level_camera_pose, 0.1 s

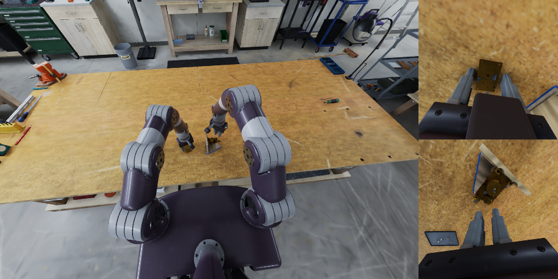R 57 722 509, 3 100 7, -82 -1 58, 18. L -149 833 468, 2 100 1, 89 -2 46, 52. Base. Camera 846, 0 84 54, 100 0 0
R514680377503600507418499558018 L463708367502600501589498546052 B500500500

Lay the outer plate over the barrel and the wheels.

R514681377 L463708367502600501589498546012
